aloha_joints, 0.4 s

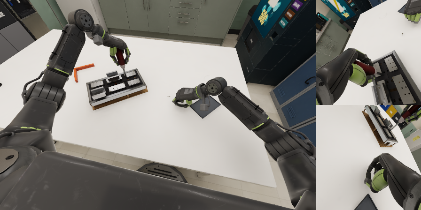R joints 49 29 -59 92 75 -64 -32, 469 -29 13, 1 5 -100, 18 98 5, 0, tips 18 41 105, 19 54 107, 7 45 63, -11 43 56, -22 42 51. L joints 57 42 -28 78 73 -87 -29, 573 301 172, 0 2 -100, -69 72 2, 25, tips 15 -21 124, 25 -59 125, 7 -63 125, -11 -44 56, -22 -42 51. Torso joints 356. Base. Head 12 56. Camera 91 14 553, 55 12 -83, 21 -98 0
[1.000, 0.739, -0.484, 1.366, 1.266, -1.522, -0.504, 0.26, 0.015, -0.021, 0.124, 0.025, -0.059, 0.125, 0.007, -0.063, 0.125, -0.011, -0.044, 0.056, -0.022, -0.042, 0.051, 0.857, 0.505, -1.027, 1.605, 1.310, -1.110, -0.564, 0.00, 0.018, 0.041, 0.105, 0.019, 0.054, 0.107, 0.007, 0.045, 0.063, -0.011, 0.043, 0.056, -0.022, 0.042, 0.051, 0.356, 0.000, 0.000, 0.000, 0.207, 0.971]

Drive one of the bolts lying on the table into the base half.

[0.988, 0.741, -0.487, 1.367, 1.259, -1.513, -0.512, 0.10, 0.006, -0.050, 0.115, 0.021, -0.047, 0.121, 0.006, -0.050, 0.120, -0.010, -0.043, 0.056, -0.021, -0.042, 0.051, 0.864, 0.517, -1.016, 1.573, 1.367, -1.131, -0.652, 0.00, 0.018, 0.045, 0.103, 0.020, 0.050, 0.105, 0.007, 0.045, 0.063, -0.011, 0.043, 0.055, -0.021, 0.042, 0.051, 0.356, 0.000, 0.000, 0.000, 0.207, 0.971]
